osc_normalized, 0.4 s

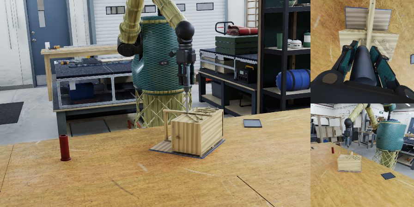R 782 77 326, 0 0 -100, -69 72 0, 32. Base. Camera 2517 -99 626, -97 1 -22, 3 100 -5

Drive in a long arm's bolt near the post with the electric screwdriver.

[-0.001, 0.013, -0.001, 0.000, 0.000, 0.000, 0.59, 0.000, 0.000, 0.000]
